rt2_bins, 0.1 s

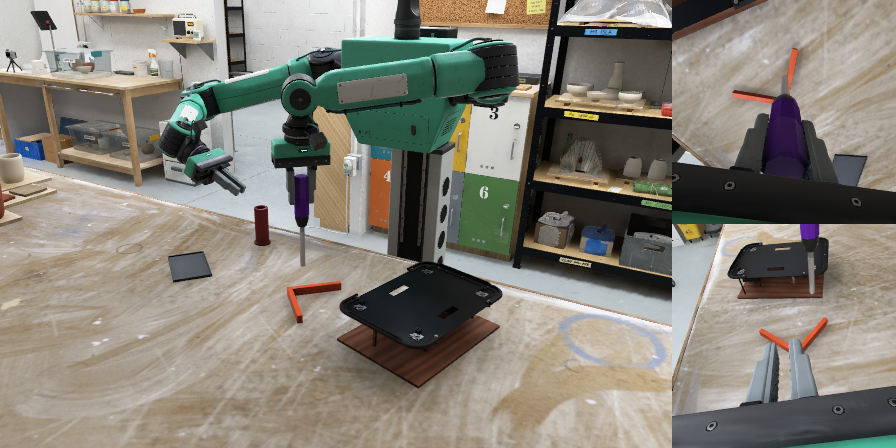R 610 -173 239, 0 89 -45, 100 0 0, 11. L 669 48 277, -3 -3 -100, 71 -70 0, 29. Base. Camera 1538 644 650, -80 -47 -38, -51 86 1

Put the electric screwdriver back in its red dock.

0 128 128 128 128 128 128 230 128 128 128 128 128 128 255 128 116 128
